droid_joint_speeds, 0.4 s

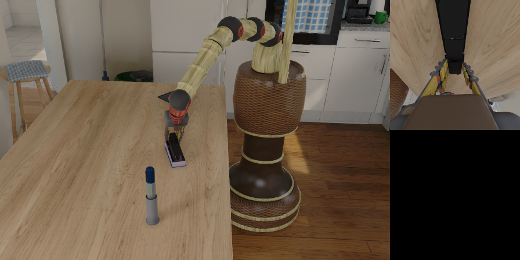R joints -59 71 -4 55 -23 80 -40, 491 560 74, 15 -49 -86, 96 30 0, 37. Torso joints 211. Base. Camera 336 2037 944, 3 -87 -49, -100 -5 1

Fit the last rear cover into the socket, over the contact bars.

[0.00, -0.01, 0.01, 0.02, 0.00, -0.01, 0.01, 0.79, 0.000, 0.000, 0.000, 0.000]
